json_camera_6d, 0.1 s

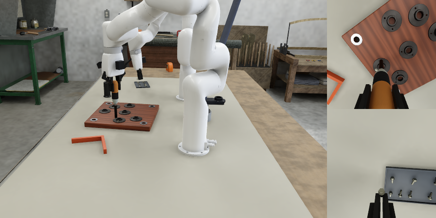R -157 -222 1997, 16 94 31, -23 -27 93, 3. L -224 -109 1369, 0 94 34, 65 -26 71, 31. Camera 565, 2 -94 -34
{"right": {"position": [-0.157, -0.222, 1.997], "rotation": [-0.960, 0.220, -0.174, -0.232, -0.273, 0.934], "gripper": 0.003}, "left": {"position": [-0.224, -0.109, 1.369], "rotation": [-0.759, -0.226, 0.611, 0.652, -0.259, 0.713], "gripper": 0.031}}

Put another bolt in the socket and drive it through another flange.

{"right": {"position": [-0.161, -0.217, 1.960], "rotation": [-0.943, 0.138, -0.303, -0.327, -0.205, 0.923], "gripper": 0.000}, "left": {"position": [-0.223, -0.103, 1.370], "rotation": [-0.759, -0.226, 0.611, 0.651, -0.256, 0.714], "gripper": 0.020}}
